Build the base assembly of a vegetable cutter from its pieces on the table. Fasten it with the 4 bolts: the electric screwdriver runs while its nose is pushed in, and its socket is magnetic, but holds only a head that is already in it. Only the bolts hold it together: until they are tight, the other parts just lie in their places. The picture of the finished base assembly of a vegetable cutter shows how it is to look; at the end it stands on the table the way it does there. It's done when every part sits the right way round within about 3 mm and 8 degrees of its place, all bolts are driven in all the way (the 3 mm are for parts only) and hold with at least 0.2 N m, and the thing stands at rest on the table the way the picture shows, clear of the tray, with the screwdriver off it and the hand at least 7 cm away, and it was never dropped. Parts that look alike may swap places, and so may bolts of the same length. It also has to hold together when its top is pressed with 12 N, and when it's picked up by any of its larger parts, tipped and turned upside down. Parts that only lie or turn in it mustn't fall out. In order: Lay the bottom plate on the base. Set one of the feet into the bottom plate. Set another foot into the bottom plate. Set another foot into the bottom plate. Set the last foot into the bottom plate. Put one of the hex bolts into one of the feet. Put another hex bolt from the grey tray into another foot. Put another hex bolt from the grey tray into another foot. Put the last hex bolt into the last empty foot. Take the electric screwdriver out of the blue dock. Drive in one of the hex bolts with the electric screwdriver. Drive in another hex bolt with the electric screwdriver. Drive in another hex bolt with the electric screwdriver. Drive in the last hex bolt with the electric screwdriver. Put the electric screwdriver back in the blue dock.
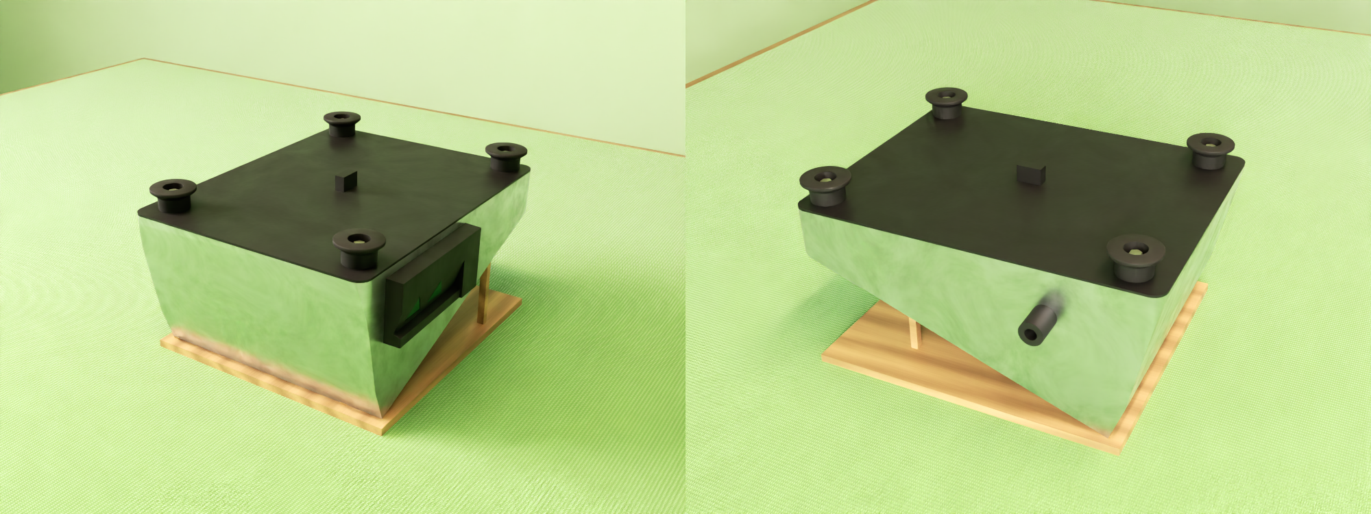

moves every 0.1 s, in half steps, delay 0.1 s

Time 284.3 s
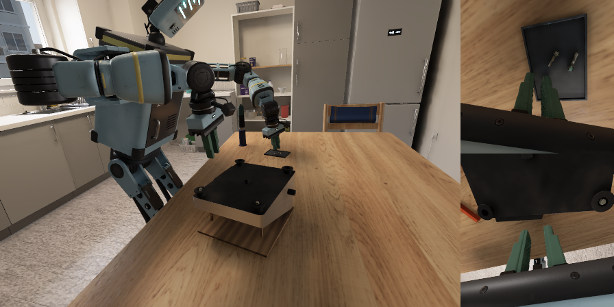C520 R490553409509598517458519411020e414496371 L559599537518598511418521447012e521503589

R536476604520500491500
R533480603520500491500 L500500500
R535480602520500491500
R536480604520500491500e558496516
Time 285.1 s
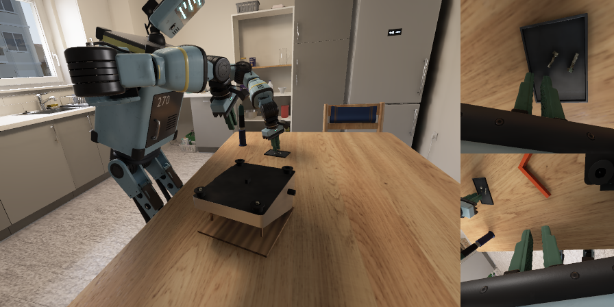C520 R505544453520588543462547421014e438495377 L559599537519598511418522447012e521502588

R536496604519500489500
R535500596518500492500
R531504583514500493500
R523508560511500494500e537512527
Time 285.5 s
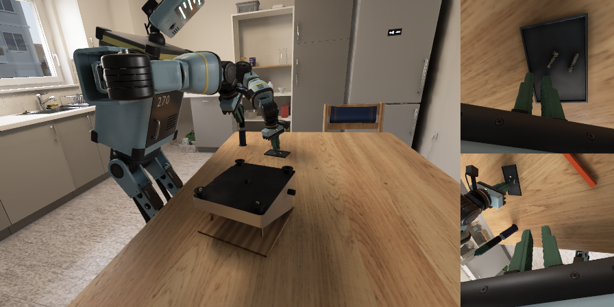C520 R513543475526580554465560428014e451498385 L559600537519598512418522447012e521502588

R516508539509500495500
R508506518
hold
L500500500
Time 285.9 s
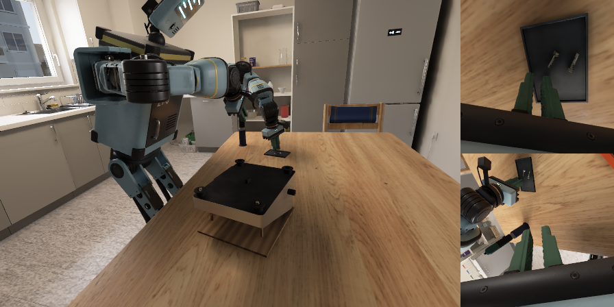C520 R516545485528576559467565432014e457501389 L559600537519598512418522447012e521502588

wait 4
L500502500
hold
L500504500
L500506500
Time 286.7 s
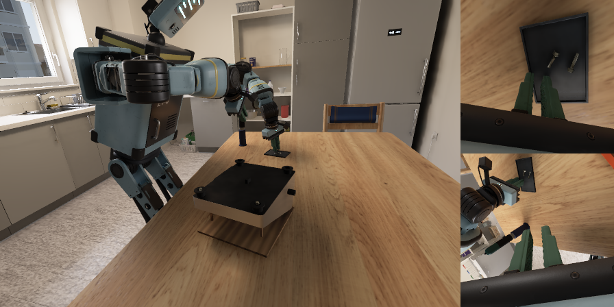C520 R516545485528575559467566432014e457501389 L559600537519598512418522447012e521502588

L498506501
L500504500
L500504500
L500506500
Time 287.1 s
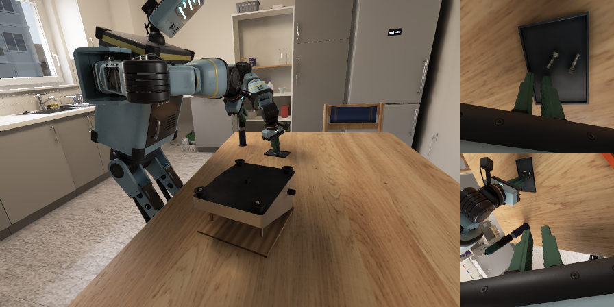C520 R516545485528575559467566432014e457501389 L559601537519598512418522447012e521503587

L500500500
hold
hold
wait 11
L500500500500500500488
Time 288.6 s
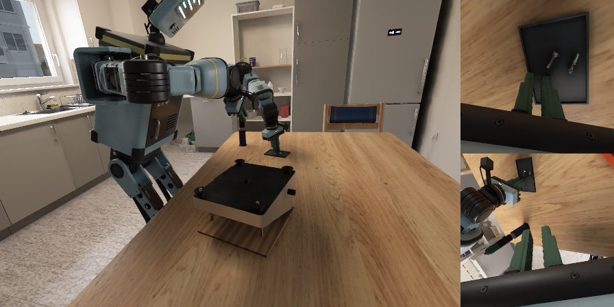C520 R516545485528575559467566432014e457501389 L559601537519598512418522447012e521503588

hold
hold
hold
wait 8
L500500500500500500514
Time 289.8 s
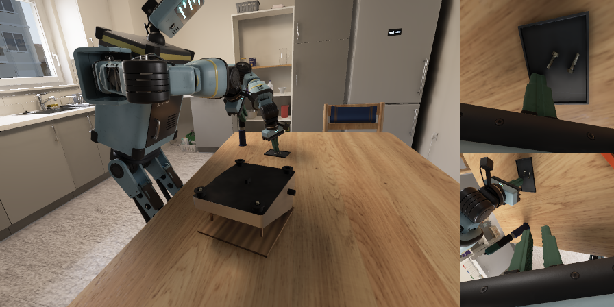C520 R516545485528575559467566432014e457501389 L559601537519598512418522447000e521503588

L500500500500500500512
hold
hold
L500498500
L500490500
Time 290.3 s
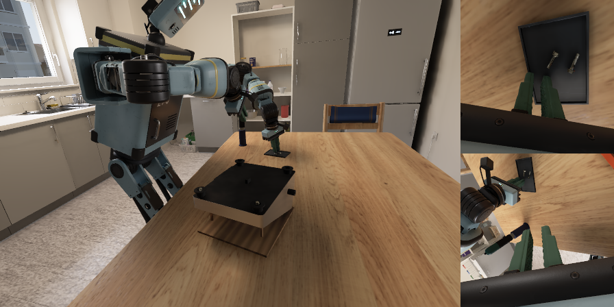C520 R516545485528575559467566432014e457501389 L559601537519598512418522447012e521503588

L500480500
L500466500
L501458502
L500454500
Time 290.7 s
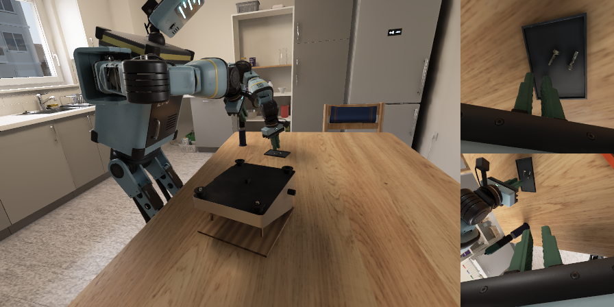C520 R516545485528575559467566432014e457501389 L559596537519598512418522447012e521499590

L500460500
L500470500
L500480500
hold
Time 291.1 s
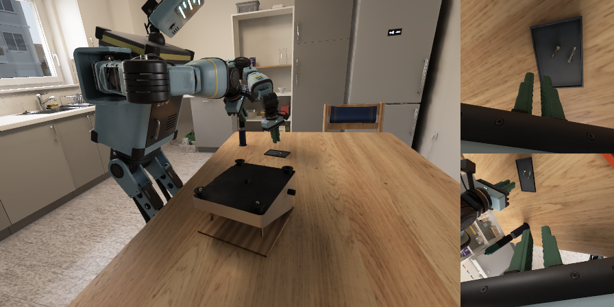C520 R516545485528575559467566432014e457501389 L559588538519598512418522447012e521496592

hold
hold
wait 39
L500500500499500503500
L501500497498500505500
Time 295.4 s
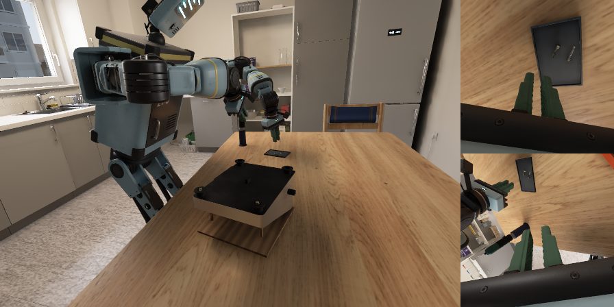C520 R516545485528575559467566432014e457501389 L559587537519598512418522447012e521495592

L504500494494500508500
L506500492491500511500
L506500492489500517500
L505502490489500518500e501510496
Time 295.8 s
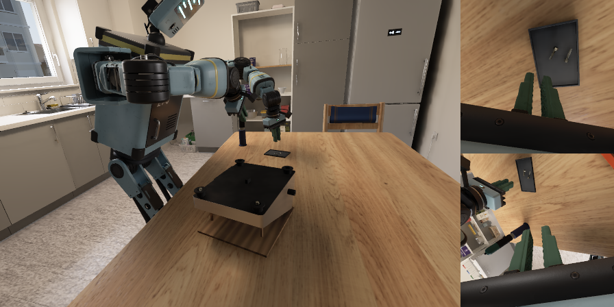C520 R516545485528575559467566432014e457501389 L560587536513599508417515446012e520497592

L507502491489500517500
L506502492491500511500
L503502497494500506500
hold
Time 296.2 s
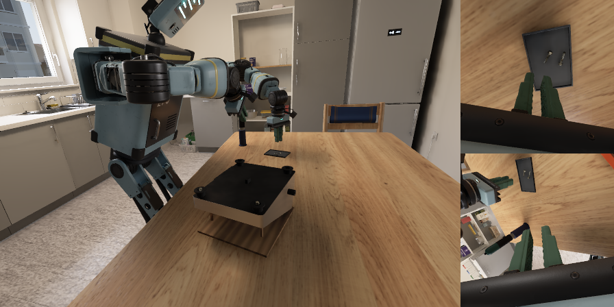C520 R516545485528575559467566432014e457501389 L561588534501600500416501446012e521500592

hold
hold
hold
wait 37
L499502498501500502500
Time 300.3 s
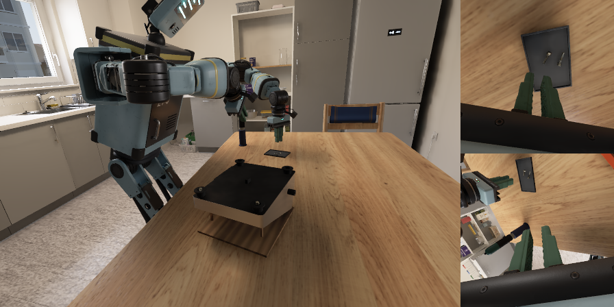C520 R516545485528575559467566432014e457501389 L561588534500600499416500446012e520500592

L497506492499500504500
L493514486496502508500
L490522476493504511500
L487528469490504514500
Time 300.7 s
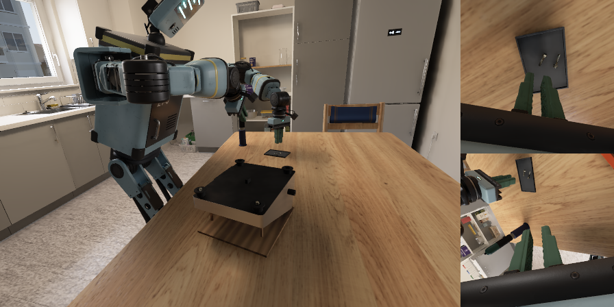C520 R516545485528575559467566432014e457501389 L560590532496600497416495447012e521501590

L488534464491506516500
L488536466491506516500
L488532472492504513500
L492524484494502508500
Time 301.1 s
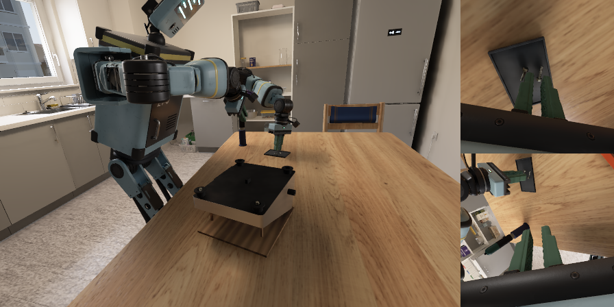C520 R516545485528576559467566432014e457501389 L557598524483598490415481451012e520511583

L495516491
L499510496
L499504498500500500500
L500502500
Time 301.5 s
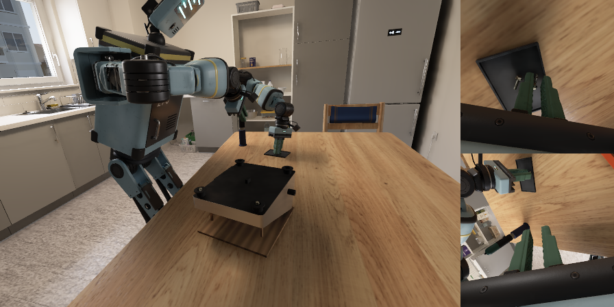C520 R516545485528575559467566432014e457501389 L556600523482598489415479452012e520513581

hold
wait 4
L500502500
hold
L500504500
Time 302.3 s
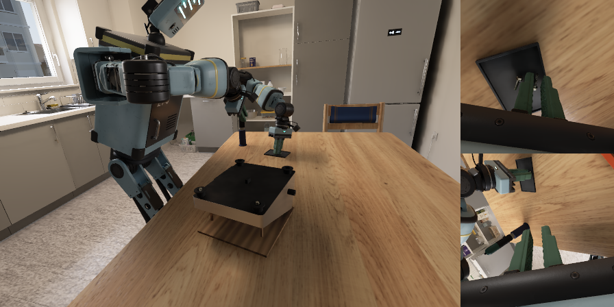C520 R516545485528575559467566432014e457501389 L556600523482598489415479452012e520513581

L500506500
L500506500
L500504500
L500504500
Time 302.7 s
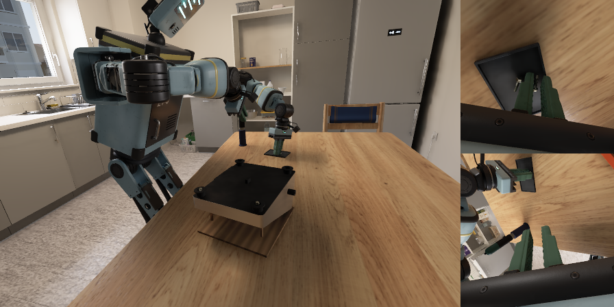C520 R516545485528575559467566432014e457501389 L556601523482598489415479452012e520514581

L500506500
L500500500
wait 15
L502500499500500500488
hold
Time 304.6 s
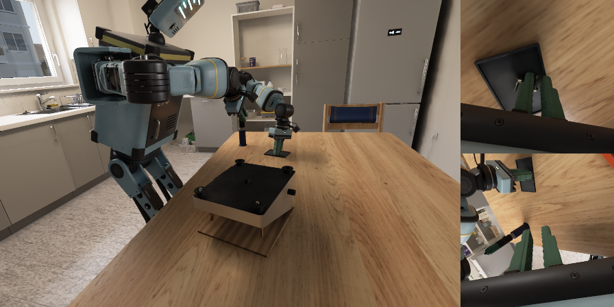C520 R516545485528575559467566432014e457501389 L556601523482598489415479452012e520514581

hold
hold
L498506501
hold
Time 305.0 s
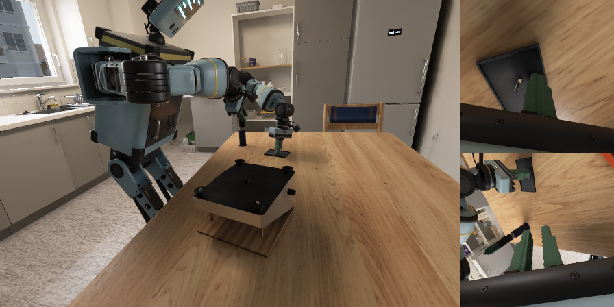C520 R516545485528575559467566432014e457501389 L557601523482598489415479452000e520514581

hold
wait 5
L498506501500500500514
L498506501500500500512
hold
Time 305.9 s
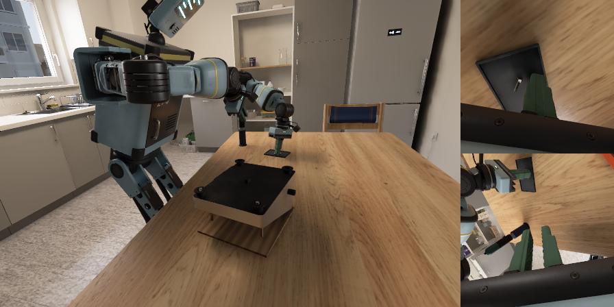C520 R516545485528575559467566432014e457501389 L557601523482598489415479452000e520514581

hold
L502496499
L500490500
L500478500
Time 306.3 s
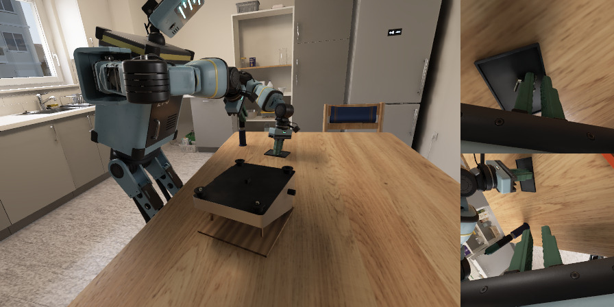C520 R516545485528575559467566432014e457501389 L556601523482598490415479452012e520514581

L502466499
L503456501
L501454502
L500460500
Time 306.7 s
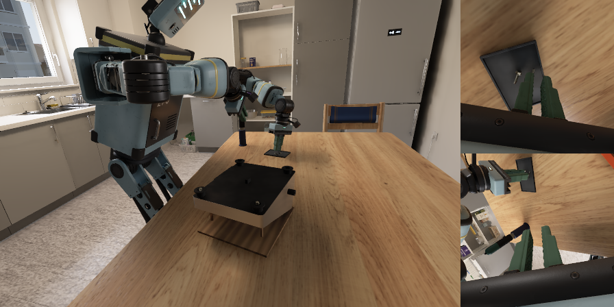C520 R516545485528575559467566432014e457501389 L557593523482598489415479452012e521509584

L499472498
L500482500
hold
hold
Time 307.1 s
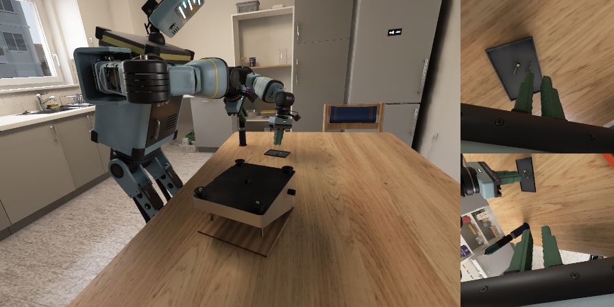C520 R516545485528575559467566432014e457501389 L557588523482598489415479452012e521507585

L500500500
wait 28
L503500501501502497500
L508500504504506492500
L511498509506510487500
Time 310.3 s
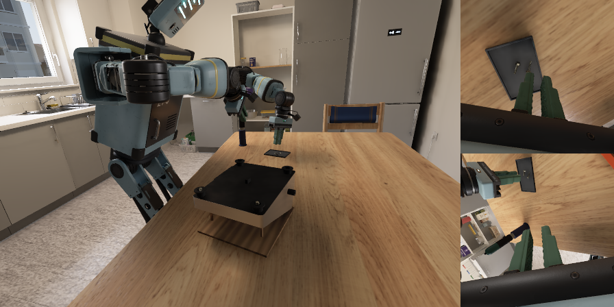C520 R516545485528575559467566432014e457501389 L557588524483598490414481452012e521506585

L514500510507512485500e502480499
L517500511509512482500
L517502511509512482500
L511502509506508487500
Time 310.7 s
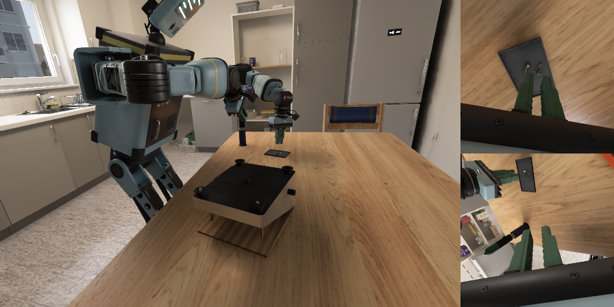C520 R516545485528575559467566432014e457501389 L560587526494600497409494460012e521503585

L508502506504506492500
hold
L502500499501500497500
L500500500
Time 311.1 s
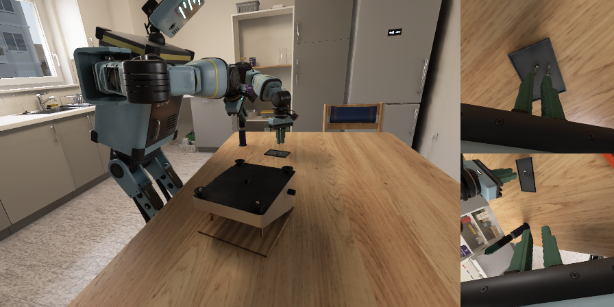C520 R516545485528575559467566432014e457501389 L562588527499600499407499463012e521502585

L500500500500500500500
hold
hold
hold
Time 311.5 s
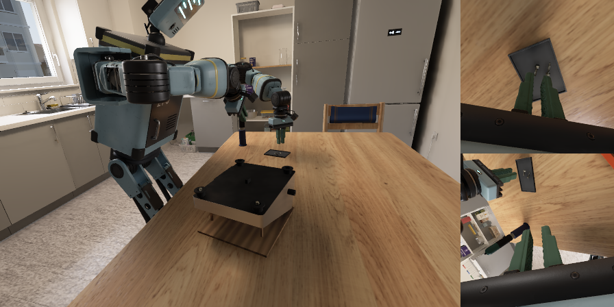C520 R516545485528575559467566432014e457501389 L562588527500600500407500463012e521502585

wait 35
L499504503
L498512505
L496522508500498500500
L496532512
L494538513500498500500
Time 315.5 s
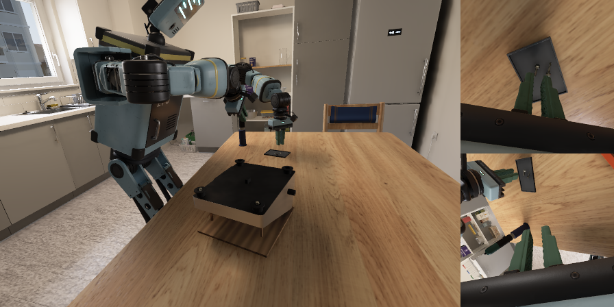C520 R516545485528575559467566432014e457501389 L561591528500600500408500462012e521505586

L494542513
L495540510500498500500
L498532507
L499522504
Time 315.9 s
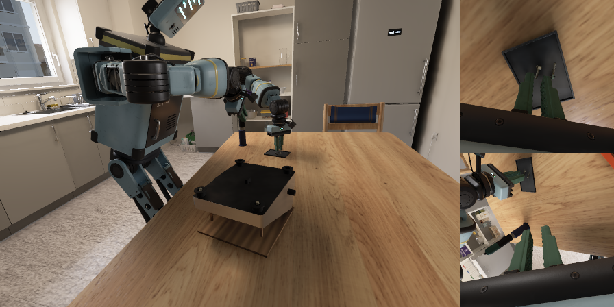C520 R516545485528575559467566432014e457501389 L560599530500600500408499461012e521508586

L499514503
hold
hold
L499502498500500500488
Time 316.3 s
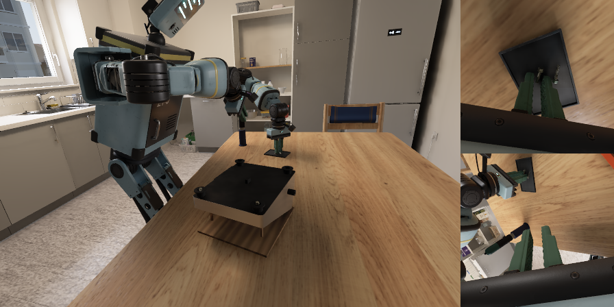C520 R516545485528575559467566432014e457501389 L560602531500600500408500461012e520510586

hold
hold
hold
hold
hold
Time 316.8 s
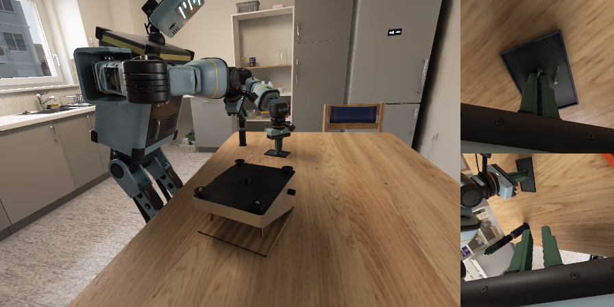C520 R516545485528575559467566432014e457501389 L560602531500600500408500461003e520510586

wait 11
L500500500
L500496500
L500488500e501486502
L497472497496504501500
L493460492492508503500
L482450485489514506500
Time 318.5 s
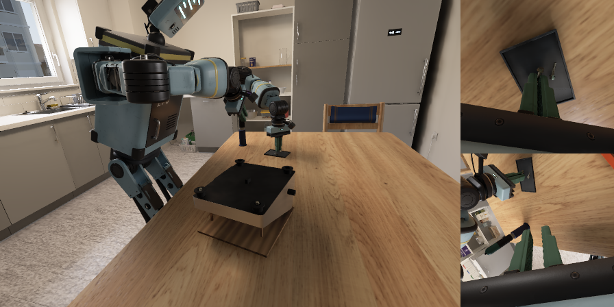C520 R516545485528575559467566432014e457501389 L559597530499600497407498464003e520507588

L475440477485520505500
L468434469479524507500
L460434465477526508500e496476531
L457436460477528506500
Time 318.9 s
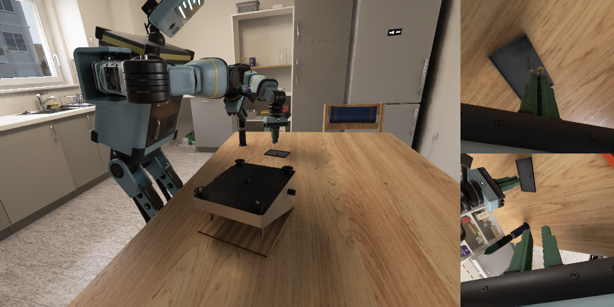C520 R516545485528575559467566432014e457501389 L552583524493598484402490480003e520502595

L453438457474528505500
L453440455474528505500
L452442453474526505500
L451444451473526503500e498490511
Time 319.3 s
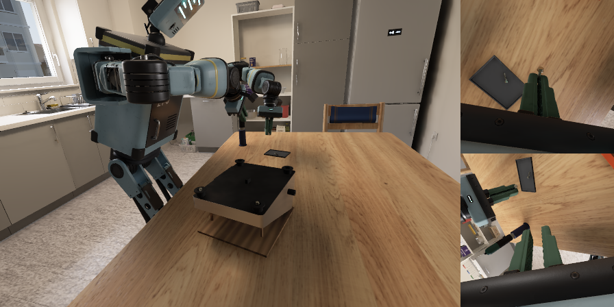C520 R516545485528575559467566432014e457501389 L544572515486594470401486501003e519500599

L449446452473526501500
L449448452472526499500
L449450450472524499500
L448456446472524499500
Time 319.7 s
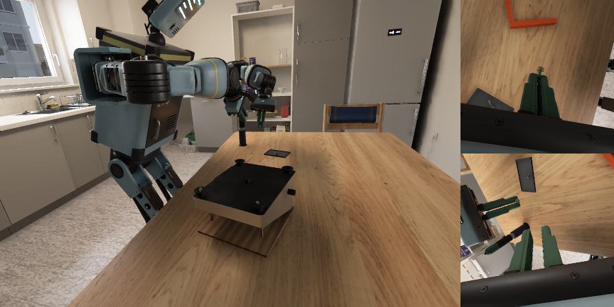C520 R516545485528575559467566432014e457501389 L531559504478586453404489524003e518500601

L448464446473524497500
L453474449475520496500e501512491
L462484456478516497500
L474492467483512500500
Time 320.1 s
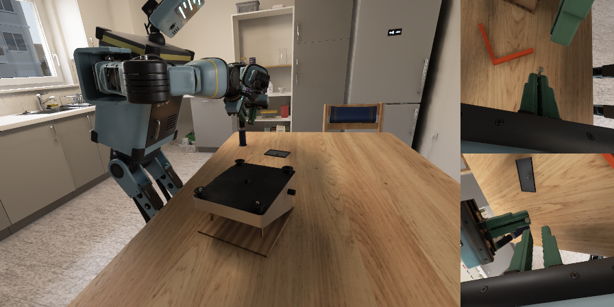C520 R516545485528575559467566432014e457501389 L521552493473577442408497540003e519502599

L482500479489508499500
L492500490
L497500497
hold
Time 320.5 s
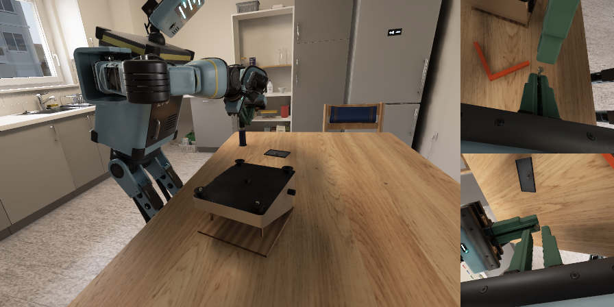C520 R516545485528575559467566432014e457501389 L519552490471574440410500543003e519504598

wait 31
R501502502
R503504503
R504508505
R505510507
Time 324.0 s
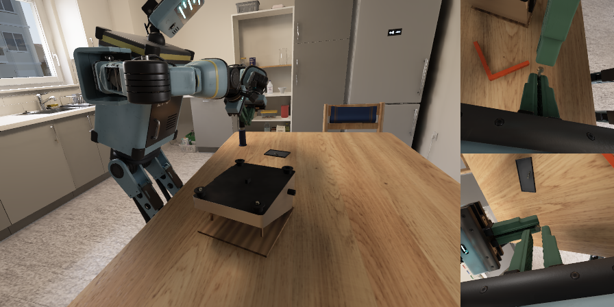C520 R517546485528575559467566432014e458501390 L519552490471574440410500543003e519504598

R505510507
R505510507
R505510507
R502508506
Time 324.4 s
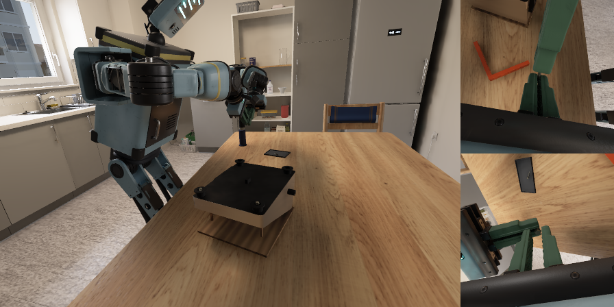C520 R518548487528575559467566432014e459502391 L519552490471574440410500543003e519504598

R501506504
R501504502
hold
hold
